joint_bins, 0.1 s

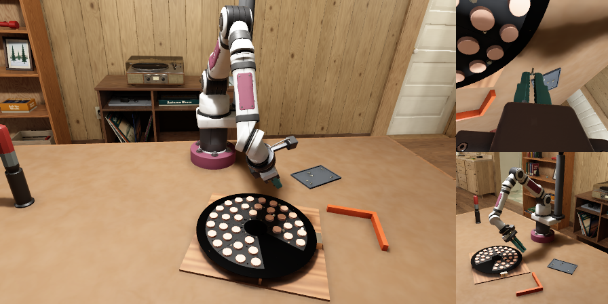R joints -4 44 105 15 75 47, 294 150 76, -43 49 -76, -90 -13 42, 6. Camera 951 -117 520, -88 16 -46, 16 99 4

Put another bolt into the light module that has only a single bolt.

144 129 135 139 128 97 0
